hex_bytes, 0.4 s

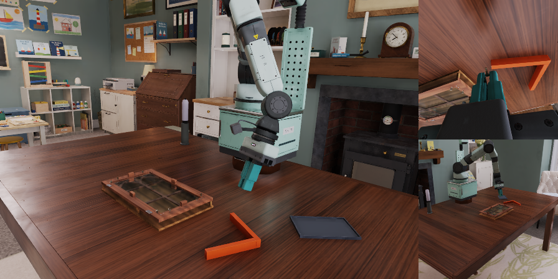R 107 306 725, -32 93 -19, 50 0 -87, 6. Camera 395, 1 25 97, 100 -3 0

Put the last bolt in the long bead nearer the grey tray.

58B4988CC93E551A2AFFF
